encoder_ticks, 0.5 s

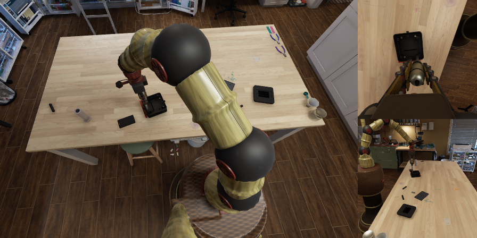R joints -35 20 31 84 -1 44 111, 530 340 197, 1 -2 -100, -97 -25 0, 32. Torso joints 257. Base. Camera 38 191 965, 41 -4 -91, -9 -100 0
1654,2280,2401,3005,2032,2552,3314,32,257,0,0,2048

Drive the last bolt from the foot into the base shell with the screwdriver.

1654,2285,2404,3005,2032,2545,3315,0,257,0,0,2048
